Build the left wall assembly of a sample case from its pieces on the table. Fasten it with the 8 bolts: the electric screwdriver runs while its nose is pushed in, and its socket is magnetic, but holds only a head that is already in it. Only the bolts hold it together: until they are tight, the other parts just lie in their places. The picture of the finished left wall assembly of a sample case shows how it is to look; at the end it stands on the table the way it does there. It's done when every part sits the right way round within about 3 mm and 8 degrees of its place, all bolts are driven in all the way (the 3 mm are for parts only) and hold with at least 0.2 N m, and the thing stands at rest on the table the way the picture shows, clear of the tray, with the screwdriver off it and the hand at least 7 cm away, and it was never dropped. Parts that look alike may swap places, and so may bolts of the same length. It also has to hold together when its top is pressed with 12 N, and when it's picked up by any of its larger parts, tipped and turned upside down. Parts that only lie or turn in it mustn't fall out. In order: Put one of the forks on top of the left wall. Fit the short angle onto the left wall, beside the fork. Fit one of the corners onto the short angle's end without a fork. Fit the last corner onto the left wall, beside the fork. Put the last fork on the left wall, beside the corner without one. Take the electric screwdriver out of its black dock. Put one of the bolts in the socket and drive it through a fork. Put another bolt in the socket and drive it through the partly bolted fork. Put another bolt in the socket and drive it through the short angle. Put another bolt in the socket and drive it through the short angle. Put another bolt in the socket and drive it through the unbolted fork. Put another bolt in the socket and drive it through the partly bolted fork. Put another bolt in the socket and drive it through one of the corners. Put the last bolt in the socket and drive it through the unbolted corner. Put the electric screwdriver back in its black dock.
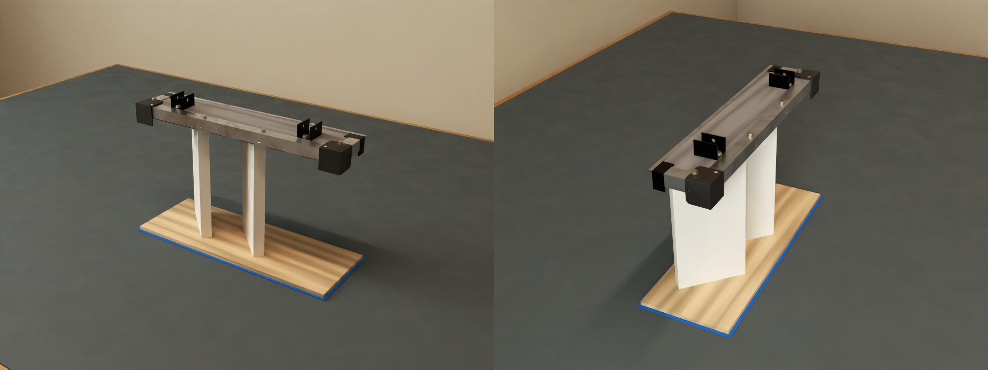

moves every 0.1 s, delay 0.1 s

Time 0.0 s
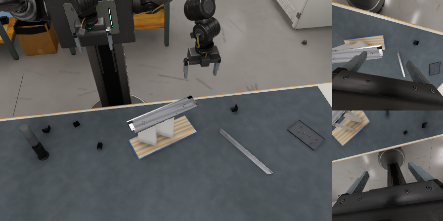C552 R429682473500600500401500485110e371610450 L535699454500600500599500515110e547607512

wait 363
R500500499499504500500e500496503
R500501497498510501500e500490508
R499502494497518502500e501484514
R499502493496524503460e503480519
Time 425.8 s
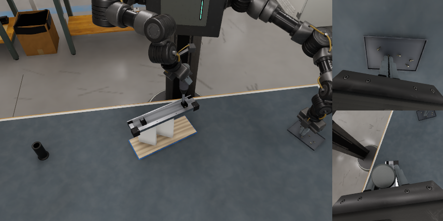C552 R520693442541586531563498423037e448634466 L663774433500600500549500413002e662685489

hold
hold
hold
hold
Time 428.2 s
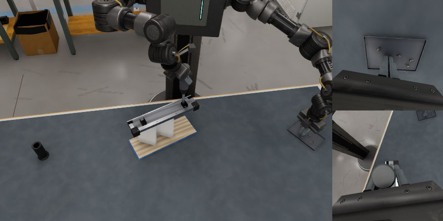C552 R520693442541586531563498423037e449638465 L663774433500600500549500413002e662690490

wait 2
R501502499 L501500499
R501499499e501495502 L500491499500501500500e504490501
R500495500 L497485498499504501500
R500492501e500489503 L492485497498508503500e505485501
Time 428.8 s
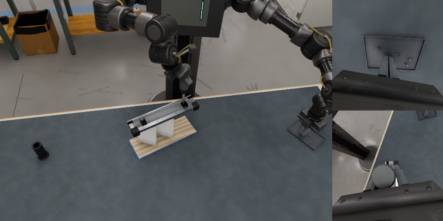C552 R520692441540586532563499423037e450637465 L663772432500600500548500412002e662689490

R500488502e499485505 L486491495497513505500
R500481501e502479507 L481496493496519506500e502490499
R503481502e503479508 L476500491495525508500
R508483502499500499500e504481507 L473500489493529510500
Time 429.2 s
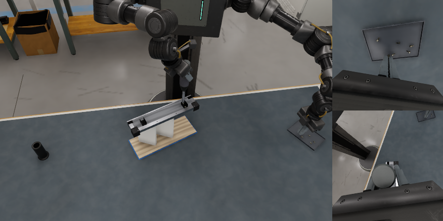C552 R520687442540586531563499422037e450631467 L656769430493600496528498404002e664684490

R515489503497499498500e504487505 L469501489492532511500
R522494504495498498500e504492503 L467500489491533511500
R531501506494498497500 L466500490490534511500
R538505508495498496500 L467499491489533510500
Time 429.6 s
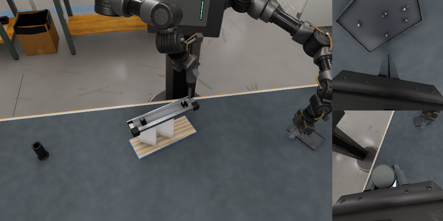C552 R527684443541587528565494424037e452626469 L644769425475596492484488402002e663684489

R545511509496498495500 L468499493487532510500
R549514510498498496500 L468497495486531510500
R550516512501500498500 L469497499484531510500
R549517513504501501500 L468496501482531510500
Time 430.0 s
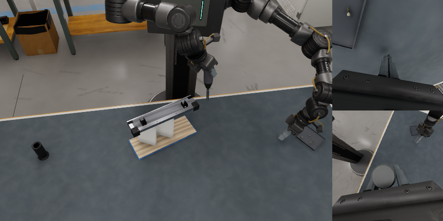C552 R546689447545585526566487426037e460631467 L630768422458590490446466423002e661685487

R543517514506502503500 L469495503480529510500
R538517515506503504500 L468494504479528511500
R527516512504503504500 L469495505478527511500
R517517509503502503500 L468495506477526511500
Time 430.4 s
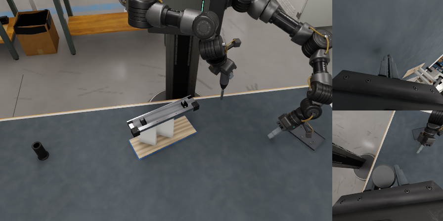C552 R563696453542585531564496423037e479636467 L618767423441580487428441463002e663687490

R507517504 L468494508476525511500
R502518501 L468493510476525512500
R499512499 L470492511476524513500
L470492512475523513500
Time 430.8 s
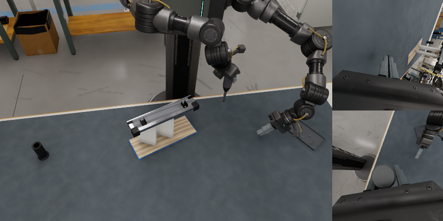C552 R566704454541585532563499423037e485640468 L605764426425565487434426512002e664690493

L471492513475522514500
L471491515474522514500
R499499501 L472490516475521515500
L472489517475520516500
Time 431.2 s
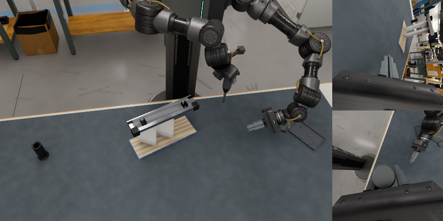C552 R566704454541586532563499423037e484641467 L593761432411545494460428557002e663694494

L472488519474519517500
L473489520474519517500
L474487521474519518500
L473487520474519518500
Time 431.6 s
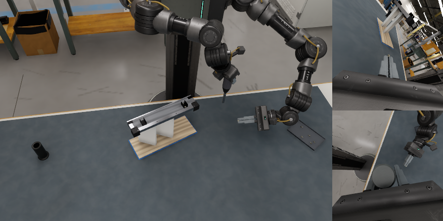C552 R566704454541586532563499423037e484641467 L582756440403523507495450586002e660698492

L475488520476517518500
L475488520477517517500
L478488519480515515500
L479489517483512512500
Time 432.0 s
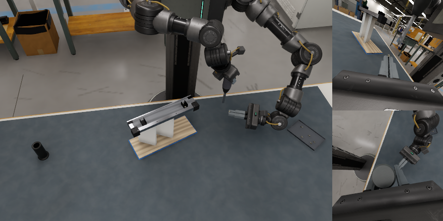C552 R566704454541586532563499423037e484641467 L571751448404505526525484595002e654700486

L481492514489508508500
L481493511494504504500
L487495507
hold
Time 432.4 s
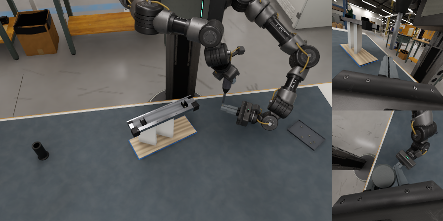C552 R566704454541585532563499423037e484641467 L564748453407499536536501593002e650700482

hold
hold
hold
hold
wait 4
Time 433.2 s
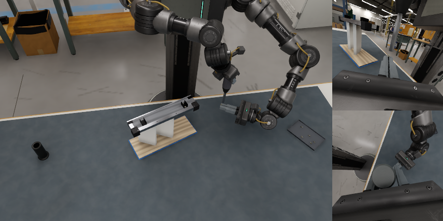C552 R566704454541586532563499423037e484641467 L563748453407500535535500593002e650700482

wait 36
L499500500500500500509
L500497501500500499500
L502493501
L502491501
L501492501
L499493500
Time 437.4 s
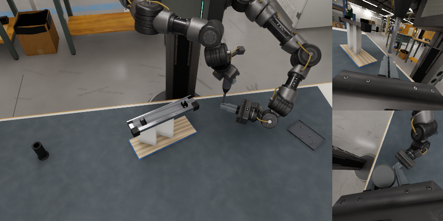C552 R566704454541585532563499423037e484641467 L564746453406500535535500594002e652699482

L499493500
L500494500
L500495500500500501509
hold
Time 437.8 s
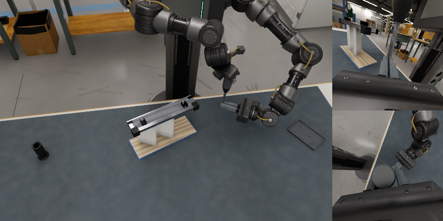C552 R566704454541585532563499423037e484641467 L564743453406501535535500594002e653698483

L500497500
hold
hold
hold
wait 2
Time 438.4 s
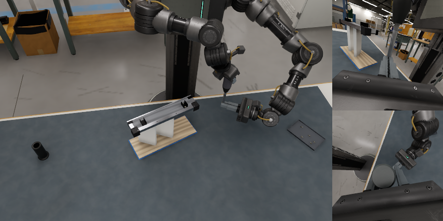C552 R566704454541585532563499423037e484641467 L564743453406500535535500594003e653697483

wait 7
L501498500
L502497500
L502496500
L502496500
L501496500
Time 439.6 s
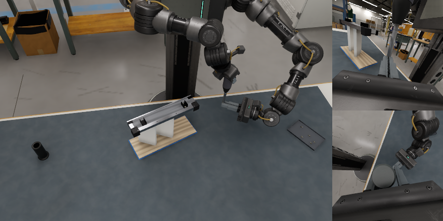C552 R566704454541585532563498423037e484641467 L564742453406501535535500594003e653697483

L501496500
hold
L500498500
hold
